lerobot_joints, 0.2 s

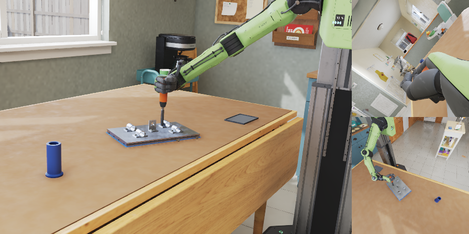R joints -15 56 52 64 140, 412 -502 191, 53 85 -2, 85 -52 5, 0, tips 35 65 102, 20 40 66, 6 38 66, -10 35 60. Torso joints 745. Base. Camera 1672 338 466, -81 -53 -25, -56 83 5
{"j1.pos": -14.6, "j2.pos": 55.6, "j3.pos": 52.0, "j4.pos": 63.9, "j5.pos": 139.9, "grip.pos": 0, "thumb_x.pos": 34.8, "thumb_y.pos": 64.9, "thumb_z.pos": 101.9, "index_x.pos": 19.8, "index_y.pos": 39.7, "index_z.pos": 66.0, "middle_x.pos": 5.7, "middle_y.pos": 38.2, "middle_z.pos": 65.6, "ring_x.pos": -9.6, "ring_y.pos": 35.3, "ring_z.pos": 59.9, "t1.pos": 744.5, "forward.pos": 0.0, "left.pos": 0.0, "turn_left.pos": 0.0}

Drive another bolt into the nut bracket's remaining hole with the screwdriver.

{"j1.pos": -14.5, "j2.pos": 55.9, "j3.pos": 51.5, "j4.pos": 64.9, "j5.pos": 141.2, "grip.pos": 0, "thumb_x.pos": 34.0, "thumb_y.pos": 65.1, "thumb_z.pos": 102.1, "index_x.pos": 20.3, "index_y.pos": 47.5, "index_z.pos": 58.7, "middle_x.pos": 5.3, "middle_y.pos": 46.4, "middle_z.pos": 57.9, "ring_x.pos": -10.4, "ring_y.pos": 42.4, "ring_z.pos": 53.0, "t1.pos": 745.8, "forward.pos": -0.1, "left.pos": 0.0, "turn_left.pos": 0.0}
